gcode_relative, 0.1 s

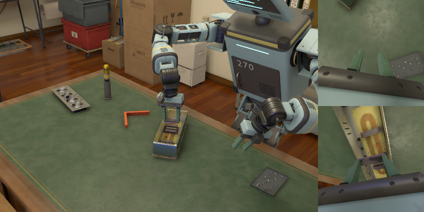R 549 -132 112, -3 9 -100, 47 -88 -9, 52. L 570 241 164, 8 -44 -89, -81 49 -32, 36. Base. Camera 1550 775 918, -62 -62 -48, -71 70 2

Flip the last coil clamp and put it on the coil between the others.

T1 G91 G1 X-1.0 Y-3.4 Z-1.8 A-1.5 B0.1 C1.3 S50.1
T2 G91 G1 X-0.2 Y1.0 Z0.0 A1.2 B-0.7 C-1.6 S36.4
